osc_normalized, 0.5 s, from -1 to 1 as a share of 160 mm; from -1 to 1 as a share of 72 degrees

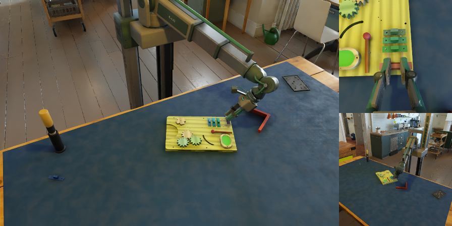R 667 88 62, -28 -53 -80, -88 47 0, 17. Base. Camera 1321 -543 872, -66 32 -67, 44 90 0

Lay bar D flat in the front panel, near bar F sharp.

[0.007, 0.008, -0.092, -0.008, 0.004, 0.000, 0.72, 0.000, 0.000, 0.000]
